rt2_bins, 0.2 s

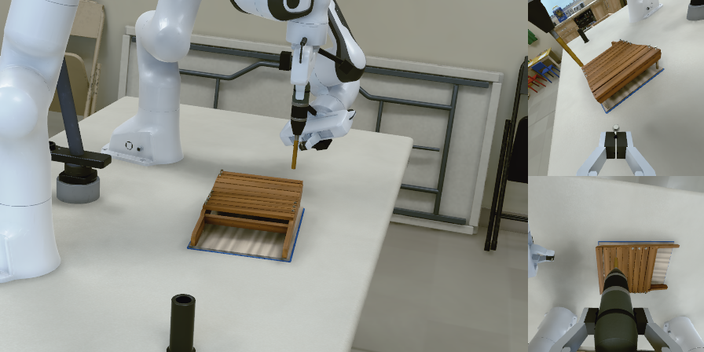R 495 84 306, 0 0 -100, 11 -99 0, 37. L 481 274 122, -20 -88 -43, -84 38 -38, 2. Camera 830 -1692 751, -21 92 -34, 97 25 8

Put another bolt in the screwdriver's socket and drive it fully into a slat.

0 120 160 138 128 128 128 251 119 109 132 105 178 141 254
